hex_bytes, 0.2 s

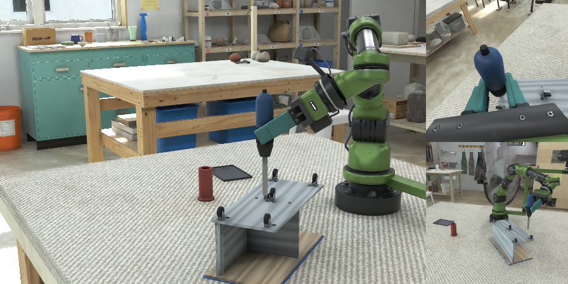R 93 242 1091, -82 54 19, 26 4 97, 32. Camera 540, 0 23 97, 100 2 0

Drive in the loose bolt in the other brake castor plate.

9988B686D8A27E17F1FF5
